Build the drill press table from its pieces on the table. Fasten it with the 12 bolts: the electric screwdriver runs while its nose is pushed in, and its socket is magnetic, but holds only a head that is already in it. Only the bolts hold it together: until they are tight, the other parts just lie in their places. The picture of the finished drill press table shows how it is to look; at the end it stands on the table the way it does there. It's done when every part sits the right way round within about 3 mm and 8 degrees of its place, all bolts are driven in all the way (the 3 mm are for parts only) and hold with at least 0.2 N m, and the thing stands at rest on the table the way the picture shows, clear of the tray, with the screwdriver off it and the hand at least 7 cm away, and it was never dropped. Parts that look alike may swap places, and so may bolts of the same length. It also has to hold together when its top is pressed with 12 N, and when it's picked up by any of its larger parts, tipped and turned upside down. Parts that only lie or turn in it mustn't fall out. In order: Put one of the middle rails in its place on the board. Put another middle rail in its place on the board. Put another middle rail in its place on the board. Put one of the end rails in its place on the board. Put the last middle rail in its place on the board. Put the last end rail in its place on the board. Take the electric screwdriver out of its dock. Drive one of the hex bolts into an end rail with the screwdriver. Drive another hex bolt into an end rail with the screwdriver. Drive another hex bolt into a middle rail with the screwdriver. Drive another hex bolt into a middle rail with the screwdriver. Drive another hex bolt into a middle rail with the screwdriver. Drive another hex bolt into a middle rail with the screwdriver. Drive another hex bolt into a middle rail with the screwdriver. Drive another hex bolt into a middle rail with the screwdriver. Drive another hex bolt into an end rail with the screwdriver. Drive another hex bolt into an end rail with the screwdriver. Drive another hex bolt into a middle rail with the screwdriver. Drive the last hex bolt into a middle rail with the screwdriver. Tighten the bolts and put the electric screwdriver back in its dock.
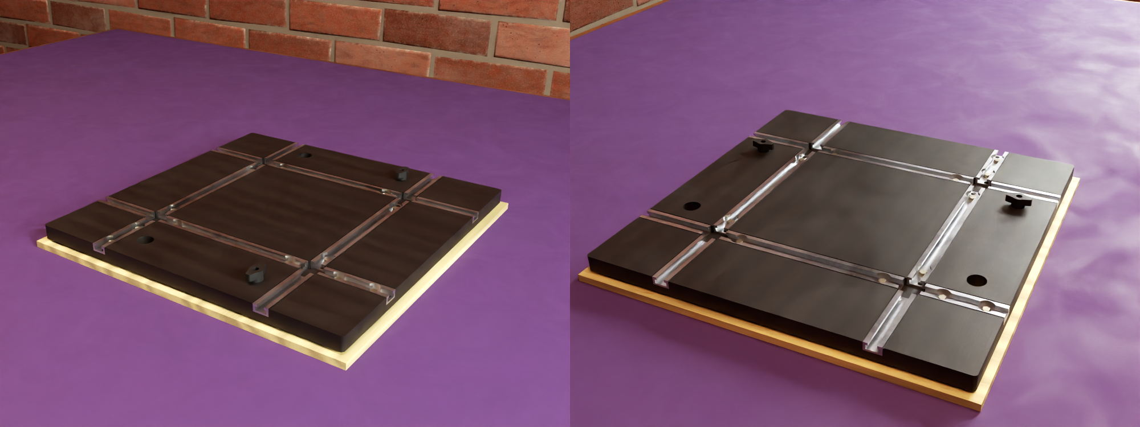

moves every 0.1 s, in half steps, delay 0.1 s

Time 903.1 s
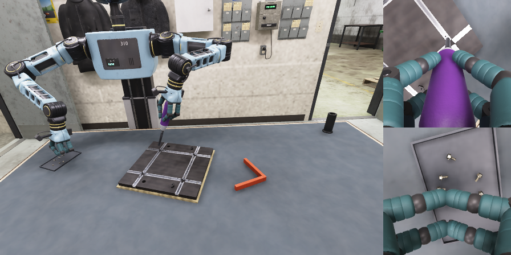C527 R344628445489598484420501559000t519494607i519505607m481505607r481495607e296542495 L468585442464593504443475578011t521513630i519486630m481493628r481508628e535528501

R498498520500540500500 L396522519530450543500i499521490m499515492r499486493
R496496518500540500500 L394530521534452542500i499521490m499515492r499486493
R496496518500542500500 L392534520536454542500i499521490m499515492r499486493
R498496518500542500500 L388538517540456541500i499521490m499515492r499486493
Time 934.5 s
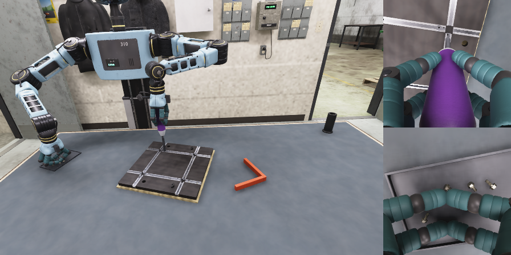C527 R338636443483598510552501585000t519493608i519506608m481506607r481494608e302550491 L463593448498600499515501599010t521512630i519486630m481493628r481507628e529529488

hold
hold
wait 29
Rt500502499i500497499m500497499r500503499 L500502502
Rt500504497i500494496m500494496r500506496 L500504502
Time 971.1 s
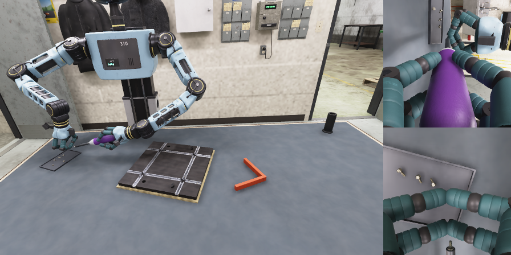C527 R343627459481598505511498599000t519493609i519506609m481505608r481495608e296545498 L391615453404526508474404504010t521512629i519486630m481493628r481507628e503570488

R500496492496518497500t500496500i500505500m500505501r500494501 L538466496479508485500
R499496485495524495500 L553452493470510479500
R498494479493532494500 L570440490459516473500e565408473
R497496475491538492500m500502500 L582432489451520469500
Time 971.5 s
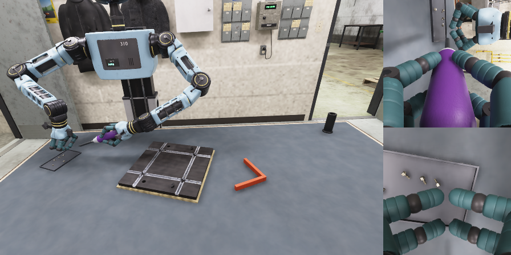C527 R343627457483598504521499598004t519490609i519510609m481510609r481490609e296545498 L397610452407536508466408518010t521512629i519486630m481493628r481507628e509564486

R495496474491544492500 L588428488448526465500
R496498473492544490500 L588428488449530463500
R496502473494544491500 L586430489449532461500
R496504473496542491500 L582434489451536461500
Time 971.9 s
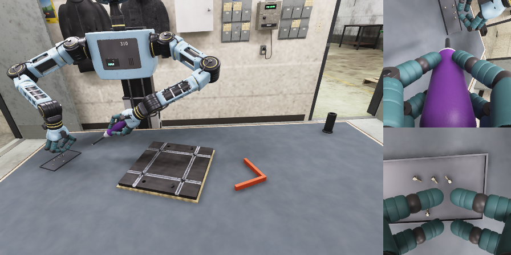C527 R342626452489599504545502590005t519489609i519510609m481511609r481489609e295545498 L412599450417556508454426549010t521512629i519486630m481493628r481507628e520547483

R497510477495536493500 L580438490453538460500
R498516481495530493500 L576442489455542460500
R498522489497520495500 L574446489458544458500
R497524493498514498500e506504493 L570452488462546459500
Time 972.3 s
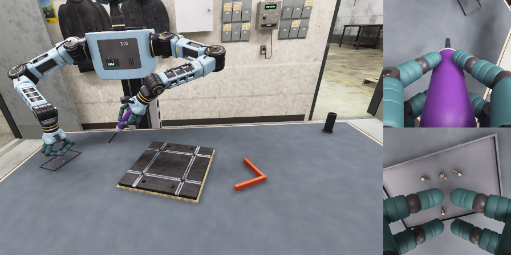C527 R342629447494600504562501579005t519489609i519510609m481511609r481489609e296546498 L425590448434575506454453576010t521512629i519486630m481493628r481507628e526535485

R498524498 L568460488464548460500
R500520500 L566466489466550458500e498462489
R500516502 L566472489470552457500
R500512502498500500500 L563478491472554457500
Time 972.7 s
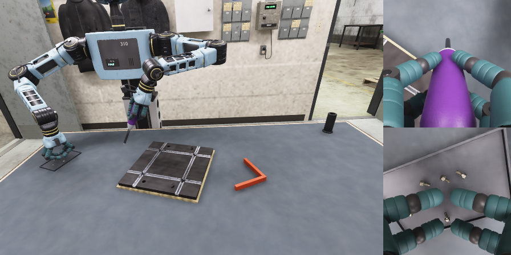C527 R342633447494600504565501576005t519489609i519510609m481511609r481489609e297547497 L437584446454589504470481593010t521512629i519486630m481493628r481507628e527528486

L563484491476556458500
L561490492480556457500
L557498492484554460500
L550506494489548463500
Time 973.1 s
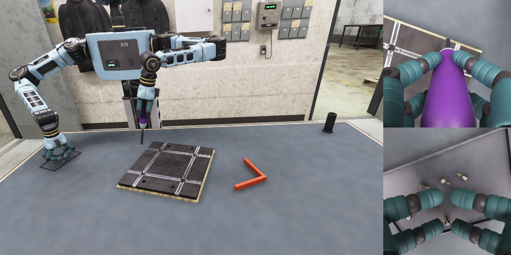C527 R342634447495600503565501576005t519489609i519510609m481511609r481489609e297548497 L448582445478597502498498600010t521512629i519487630m481493628r481507628e526524484

L540516494492540470500
L531522496495530476500
L519526498497520483500
L510526500
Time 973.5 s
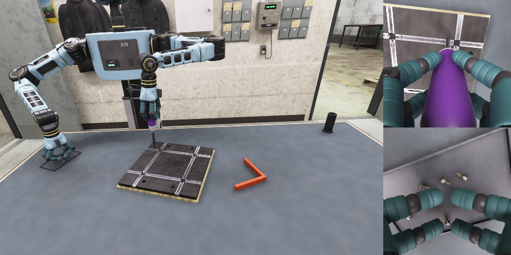C527 R342634447495600503565501576005t519489609i519510609m481511609r481489609e297548497 L455585444494600500520501598009t521512629i519487630m481493628r481507628e525524482

L504522501499506496500
L502516502
hold
hold
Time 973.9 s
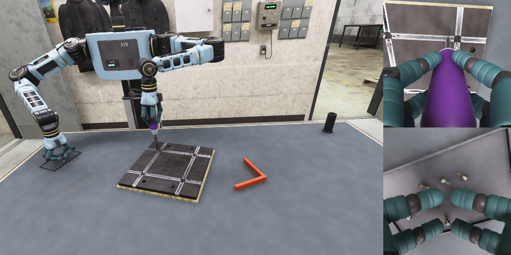C527 R342634447495600503565501576005t519489609i519510609m481511609r481489609e297548497 L455589443497600500524501597009t521512629i519487630m481493628r481507628e524525481

L500500502
hold
hold
hold
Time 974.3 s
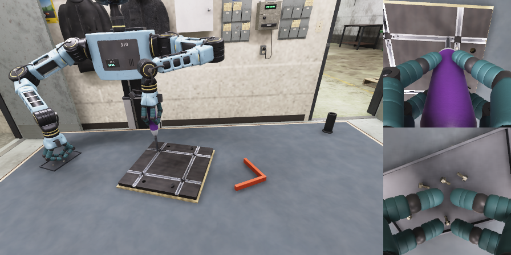C527 R342634447495600503565501576005t519489609i519510609m481511609r481489609e297548497 L455590443497600500524501597009t521512629i519487630m481493628r481507628e524525481

hold
hold
hold
hold
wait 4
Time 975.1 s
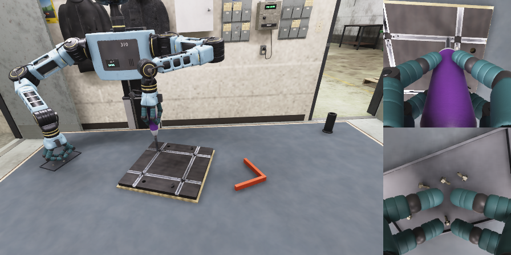C527 R342634447495600503565501576005t519489609i519510609m481511609r481489609e297548497 L455590443497600500524501597009t521512629i519487630m481493628r481507628e524525481

hold
hold
hold
hold
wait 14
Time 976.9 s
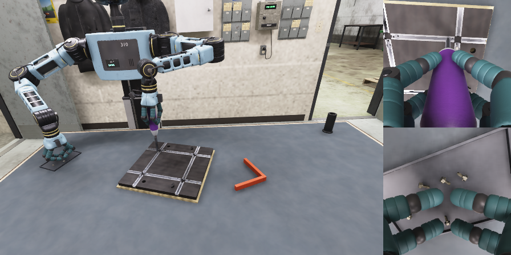C527 R342634447495600503565501576005t519489609i519510609m481511609r481489609e297548497 L455590443497600500524501597009t521512629i519487630m481493628r481507628e524525481

hold
hold
hold
hold
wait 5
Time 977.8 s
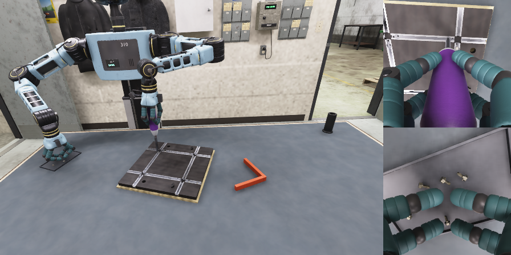C527 R342634447495600503565501576005t519489609i519510609m481511609r481489609e297548497 L455590443497600500524501597009t521512629i519487630m481493628r481507628e524525481

hold
hold
hold
hold
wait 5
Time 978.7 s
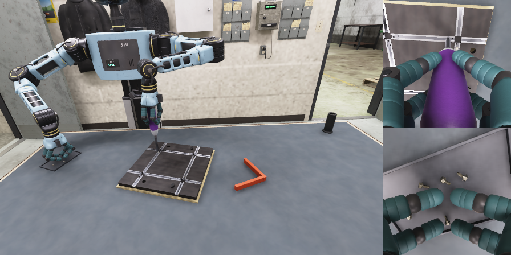C527 R342634447495600503565501576005t519489609i519510609m481511609r481489609e297548497 L455590443497600500524501597009t521512629i519487630m481493628r481507628e524525481

hold
hold
hold
hold
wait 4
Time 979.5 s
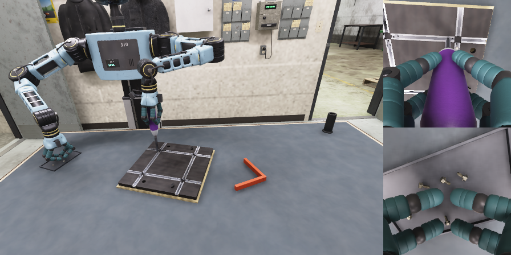C527 R342634447495600503565501576005t519489609i519510609m481511609r481489609e297548497 L455590443497600500524501597009t521512629i519487630m481493628r481507628e524525481

hold
hold
hold
hold
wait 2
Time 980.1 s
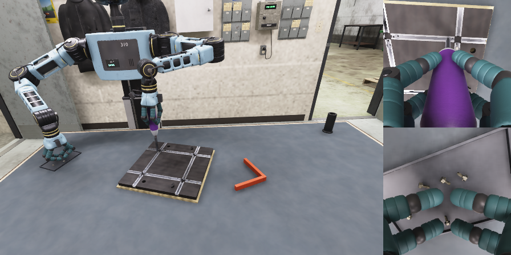C527 R342634447495600503565501576005t519489609i519510609m481511609r481489609e297548497 L455590443497600500524501597009t521512629i519487630m481493628r481507628e524525481

hold
hold
hold
hold
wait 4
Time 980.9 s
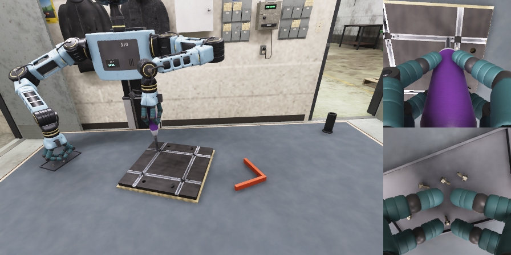C527 R342634447495600503565501576005t519489609i519510609m481511609r481489609e297548497 L455590443497600500524501597009t521512629i519487630m481493628r481507628e524525481

hold
hold
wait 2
R500500500500488500500
R497502493500458500500 L501500504
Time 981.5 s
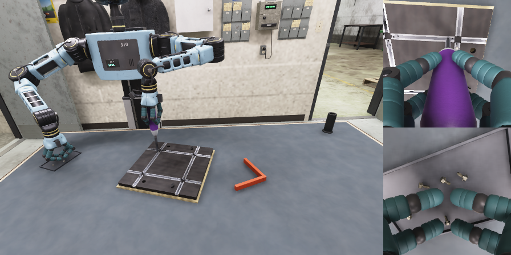C527 R342634447495600503565501576005t519489609i519510609m481511609r481489609e297548497 L455590443497600500524501597009t521512629i519487630m481493628r481507628e524525481

R496504489500440500500 L501502504
R498506491500450500500 L499504504
R499508496 L500504502
R500510498
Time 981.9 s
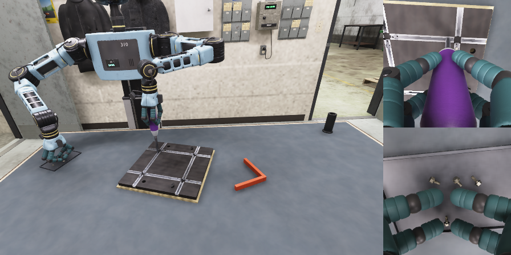C527 R341635445494600502542501591005t519489609i519510609m481511609r481489609e297548496 L455591444497600500524501597009t521512629i519487630m481493628r481507628e524526481

R500510500 L502500502
R500508502 L502500502
Rt500501500i500499500m500499500r500502499 L502502502
Rt500502498i500497498m500496498r500504497
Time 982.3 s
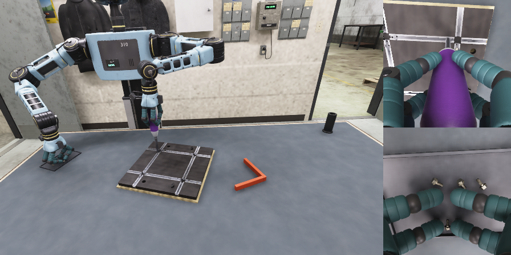C527 R341636445494600502540501591005t519489609i519510609m481511609r481489609e298549496 L455592444497600500524501597009t521512629i519487630m481493628r481507628e524526481

R502500502r500504498 L500502502
Rt500502499i500497498 L500502502
L500504502
hold
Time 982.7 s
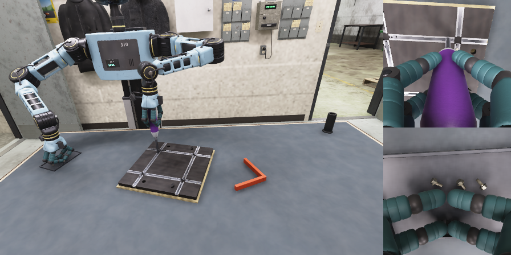C527 R341637445494600502541501591000t519492607i519508607m481508607r481492607e298549496 L456592443497600500524501597009t521512629i519487630m481493628r481507628e524526481

Rt500501500i500499500m500499500r500501500 L500502502
Rt500501500i500499500r500502500 L500502502
Rt500501500m500498500
Rt500501500i500498500
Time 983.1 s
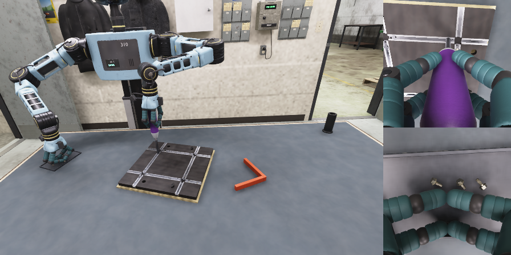C527 R341637445494600502541501591000t519492608i519507607m481507607r481494607e298549496 L455593443497600500524501597009t521512629i519487630m481493628r481507628e524527481

R500500502
Rt500502499r500501499
Rm500499499
Ri500498499m500498499r500502499 L502500502
